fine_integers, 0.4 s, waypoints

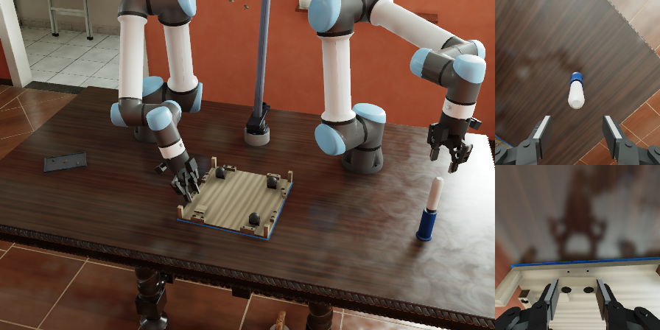R 454 -114 47, 5 34 -94, -99 13 0, 46. L 429 635 284, 2 -2 -100, 75 66 0, 63. Camera 1724 401 1075, -80 -20 -56, -25 97 1
45402,-11358,4674,-18829,21467,3291,4569,42930,63460,28384,12878,28423,-111,6258

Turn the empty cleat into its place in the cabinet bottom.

45289,-11736,5425,-19551,20890,3410,3383,42919,63453,28411,12871,28409,-99,6257
